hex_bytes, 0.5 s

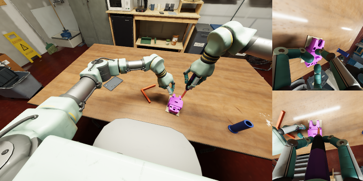R 297 367 341, -2 100 1, 55 2 -84, 26, tips 0 -20 146, 19 11 146, -18 11 146. L 237 472 383, 59 80 -13, 74 -46 49, 10, tips 0 0 147, 16 -9 108, -16 -10 108. Base. Camera 564, 0 78 63, 100 0 0

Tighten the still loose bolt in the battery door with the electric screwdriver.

80B805897800800800EBE8008008008007FF80D800800800800800800800800800EE6800800800800800800800800800800800800
